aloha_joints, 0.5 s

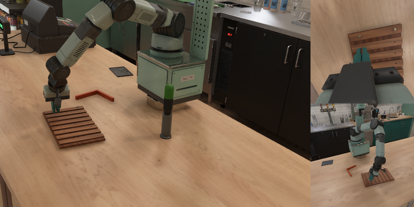R joints -22 66 -29 88 7 36 101, 522 -80 55, -5 -38 -92, -99 15 0, 6. Camera 1018 1282 736, -54 -73 -41, -82 57 6
[-0.392, 1.150, -0.499, 1.536, 0.128, 0.632, 1.761, 0.06]

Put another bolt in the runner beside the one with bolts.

[-0.384, 1.193, -0.491, 1.508, 0.137, 0.617, 1.767, 0.00]
